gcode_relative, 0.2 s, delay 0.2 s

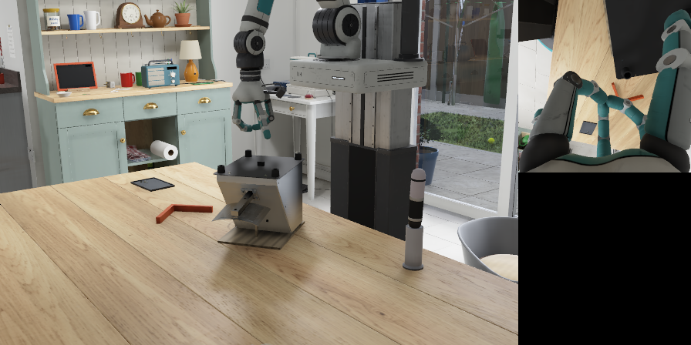R 388 16 249, 0 1 -100, 87 -49 -1, 2, tips 0 -8 125, 106 -34 135, 7 8 128, -7 7 128, -107 -35 134. Base. Camera 1339 1481 571, -54 -81 -24, -83 56 -2

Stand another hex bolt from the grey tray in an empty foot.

G91 G1 X14.1 Y-40.2 Z-1.9 A0.0 B-0.3 C5.2 S15.9
